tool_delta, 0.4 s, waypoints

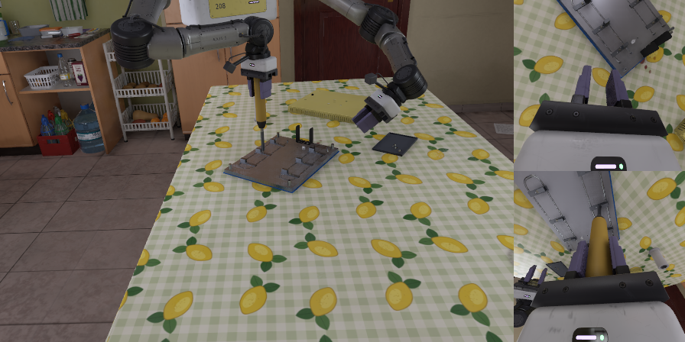R -11 362 1175, 0 100 0, -76 0 65, 31. L 273 452 1112, -77 63 -11, -14 0 99, 27. Base. Camera 571, -3 47 88, 100 6 0

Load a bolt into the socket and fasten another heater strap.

R501501505500500500469 L500500500500500500500
